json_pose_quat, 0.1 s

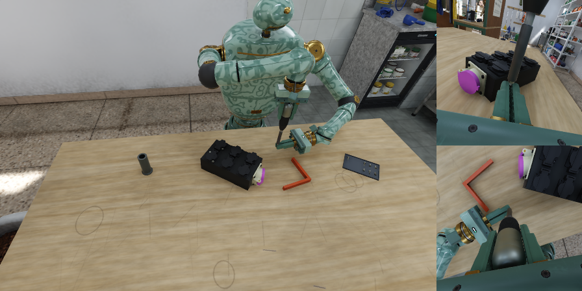R 483 6 269, 3 0 -100, -17 -99 0, 34. L 483 15 103, 9 -99 -11, -100 -9 0, 3. Base. Camera 1116 -328 797, -69 8 -72, 12 99 1
{"right": {"position": [0.483, 0.006, 0.269], "rotation": [0.001, 0.996, -0.083, 0.013], "gripper": 0.034}, "left": {"position": [0.483, 0.015, 0.103], "rotation": [0.450, 0.550, -0.500, 0.495], "gripper": 0.003}, "base": [0.000, 0.000, 0.000]}

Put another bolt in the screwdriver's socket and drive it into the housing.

{"right": {"position": [0.483, 0.006, 0.266], "gripper": 0.024}, "left": {"position": [0.483, 0.015, 0.106], "rotation": [0.450, 0.548, -0.500, 0.497], "gripper": 0.004}}
